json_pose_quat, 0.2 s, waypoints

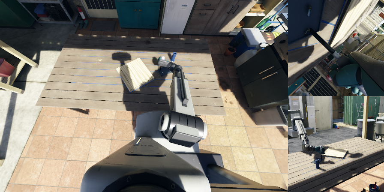R 726 29 124, 99 16 -5, -16 97 -18, 0, tips 35 65 102, 18 32 74, 5 29 74, -8 26 68, -20 28 68. Base. Camera 10 173 884, 36 1 -93, 3 -100 0
{"arm": {"position": [0.726, 0.029, 0.124], "rotation": [0.689, -0.124, 0.714, -0.010], "gripper": 0.000, "thumb": [0.035, 0.065, 0.102], "index": [0.018, 0.032, 0.074], "middle": [0.005, 0.029, 0.074], "ring": [-0.008, 0.026, 0.068], "little": [-0.020, 0.028, 0.068]}, "base": [0.000, 0.000, 0.000]}

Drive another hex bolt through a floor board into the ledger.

{"arm": {"position": [0.726, 0.026, 0.125], "rotation": [0.687, -0.124, 0.716, -0.010], "thumb": [0.034, 0.067, 0.100], "index": [0.020, 0.032, 0.074], "ring": [-0.009, 0.028, 0.056], "little": [-0.019, 0.029, 0.049]}}
